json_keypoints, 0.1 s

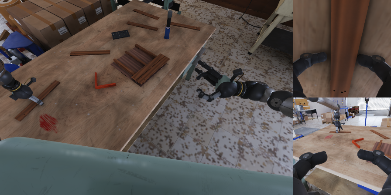R 471 -150 271, 2 100 0, 100 -2 0, 48, tips 0 -33 129, 23 103 129, 0 32 130, -23 103 129. L 419 733 1, 0 1 -100, -30 -95 -1, 48, tips 0 34 129, 23 -103 129, 0 -32 130, -23 -103 129. Base. Camera 121 10 699, 51 7 -86, 14 -99 0
{"right": {"points": [468.3, -270.1, 270.6, 436.7, -149.5, 270.6, 504.6, -150.8, 270.6], "thumb": [0.0, -33.4, 129.0], "index": [23.0, 102.7, 128.8], "middle": [0.0, 32.2, 130.5], "ring": [-23.0, 102.5, 129.0]}, "left": {"points": [418.6, 731.5, 120.6, 409.1, 700.3, 0.3, 429.3, 765.0, 0.9], "thumb": [0.0, 33.6, 128.8], "index": [23.0, -102.5, 129.3], "middle": [0.0, -31.9, 130.5], "ring": [-23.0, -103.0, 128.7]}, "base": [0.0, 0.0, 0.000]}

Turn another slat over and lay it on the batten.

{"right": {"points": [468.3, -270.2, 270.6, 436.5, -149.5, 270.7, 504.8, -150.8, 270.7], "thumb": [0.0, -33.6, 129.1], "ring": [-23.0, 102.0, 129.6]}, "left": {"points": [418.8, 731.5, 119.6, 411.0, 705.7, -0.7, 427.8, 759.3, -0.2], "thumb": [0.0, 26.6, 128.8], "index": [23.0, -101.9, 129.9], "middle": [0.0, -24.3, 130.5], "ring": [-23.0, -102.4, 129.0]}, "base": [0.2, -0.1, 0.000]}
